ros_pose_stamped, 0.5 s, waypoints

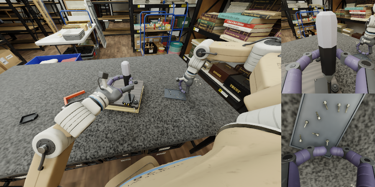R 386 -540 782, 10 -2 -99, 94 -32 10, 5, tips 0 -11 130, 0 11 130. L 422 -152 1010, 56 -82 -12, -82 -57 1, 25, tips 0 21 145, 0 -21 146. Base. Head -29 46. Camera 103 -43 1258, 61 -34 -72, -49 -87 0
right_pose: {position: {x: 0.3856, y: -0.5398, z: 0.7821}, orientation: {x: 0.811, y: 0.583, z: 0.034, w: 0.038}}
right_gripper: {position: 0.0053}
right_thumb: {thumb_x: 0.0000, thumb_y: -0.0110, thumb_z: 0.1296}
right_index: {index_x: 0.0000, index_y: 0.0109, index_z: 0.1305}
left_pose: {position: {x: 0.4221, y: -0.1515, z: 1.0101}, orientation: {x: 0.666, y: -0.343, z: 0.585, w: 0.312}}
left_gripper: {position: 0.0250}
left_thumb: {thumb_x: 0.0000, thumb_y: 0.0210, thumb_z: 0.1451}
left_index: {index_x: 0.0000, index_y: -0.0206, index_z: 0.1461}
base: {forward: 0.0000, left: 0.0000, turn_left: 0.000}
head: {pan: -0.513, tilt: 0.796}

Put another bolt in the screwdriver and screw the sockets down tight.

right_pose: {position: {x: 0.3853, y: -0.5398, z: 0.7815}, orientation: {x: 0.633, y: 0.773, z: 0.031, w: -0.025}}
right_thumb: {thumb_x: 0.0000, thumb_y: -0.0114, thumb_z: 0.1298}
right_index: {index_x: 0.0000, index_y: 0.0100, index_z: 0.1305}
left_pose: {position: {x: 0.4223, y: -0.1513, z: 1.0108}, orientation: {x: 0.665, y: -0.343, z: 0.585, w: 0.312}}
left_gripper: {position: 0.0100}
left_thumb: {thumb_x: 0.0000, thumb_y: -0.0085, thumb_z: 0.1306}
left_index: {index_x: 0.0000, index_y: 0.0224, index_z: 0.1201}
